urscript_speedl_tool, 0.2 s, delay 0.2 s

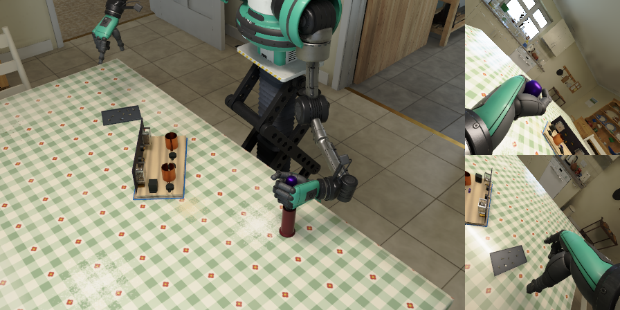R -454 828 1597, -1 100 0, -52 0 -85, 71, tips 15 -12 123, 15 103 124, 6 43 75, -10 40 66, -22 39 59. L 98 886 976, -89 -6 45, 44 13 89, 0, tips 35 -63 103, 20 -36 70, 5 -35 70, -9 -31 66, -22 -30 64. Base. Camera 1069, 0 63 77, 100 1 0

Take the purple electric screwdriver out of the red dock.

speedl(in_tool([-0.028, 0.040, 0.121, 0.00, 0.00, 0.09]), a=5) # right
rq_move(128) # right
set_thumb([0.000, 0.024, -0.010]) # right
set_index([0.000, -0.029, 0.001]) # right
set_middle([0.000, 0.000, 0.000]) # right
set_ring([0.000, 0.000, 0.000]) # right
set_little([0.000, 0.000, 0.000]) # right
speedl(in_tool([0.118, -0.012, 0.004, 0.00, 0.00, 0.00]), a=5) # left
rq_move(255) # left
set_thumb([0.000, 0.000, 0.000]) # left
set_index([0.000, 0.000, 0.000]) # left
set_middle([0.000, 0.000, 0.000]) # left
set_ring([0.000, 0.000, 0.000]) # left
set_little([0.000, 0.000, 0.000]) # left
set_base([0.000, 0.000, 0.00])
